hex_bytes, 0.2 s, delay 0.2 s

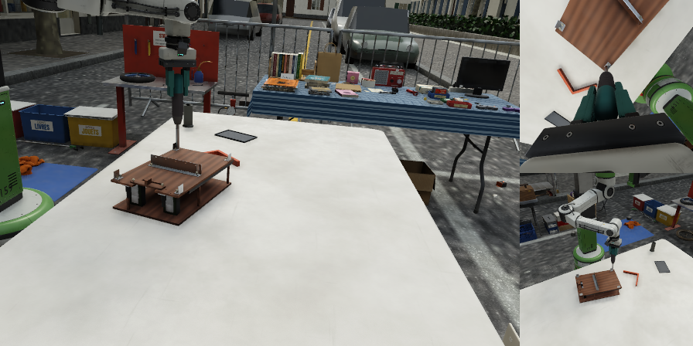R -224 248 1251, 0 100 0, -87 0 -49, 32. Base. Camera 1266, 2 36 93, 100 -7 0

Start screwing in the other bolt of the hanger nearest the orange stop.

80480083E803803817FFF800800800
